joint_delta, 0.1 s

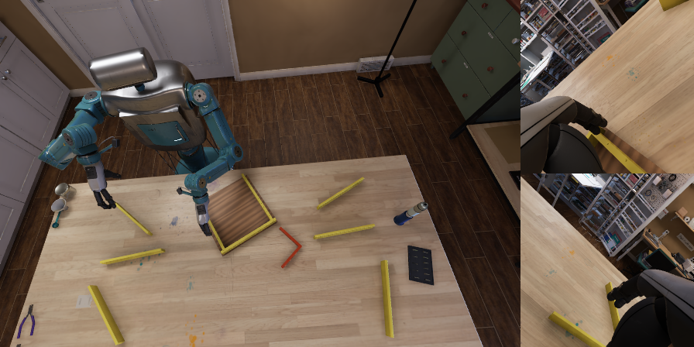R joints 107 14 -56 93 59 -114 63, 543 -56 383, 0 0 -100, 100 0 0, 96, tips 15 -12 123, 21 106 124, 4 106 125. L joints 49 21 -26 101 16 -95 33, 601 211 102, 0 0 -100, -99 -12 0, 96, tips 16 12 123, 21 -106 124, 4 -106 126. Torso joints 230. Base. Camera 921 496 1157, -46 -2 -89, 7 100 -6

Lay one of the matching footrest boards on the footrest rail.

R497504500504500501500500 L503501499498499497497499t501499501i500500500m500500500
